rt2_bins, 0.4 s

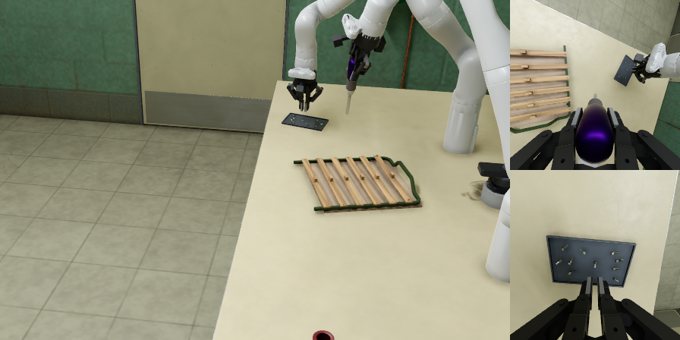R 580 -453 67, -3 -14 -99, 99 -17 0, 7. L 438 -171 302, 20 -32 -93, 22 -91 36, 36. Camera 543 1535 884, 9 -87 -48, -99 -12 3

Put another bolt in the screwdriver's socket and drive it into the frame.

0 128 126 115 149 124 126 229 128 128 128 128 128 128 255
